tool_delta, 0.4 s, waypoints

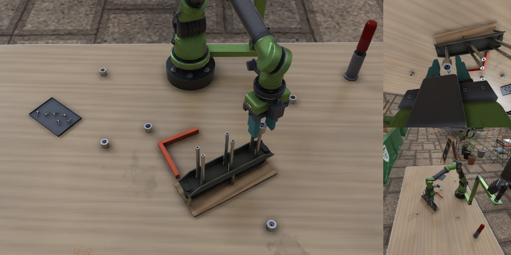R 159 757 615, 0 100 0, -87 0 -49, 40. Camera 956, -1 78 63, 100 2 0

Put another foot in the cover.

R504500472500500500500
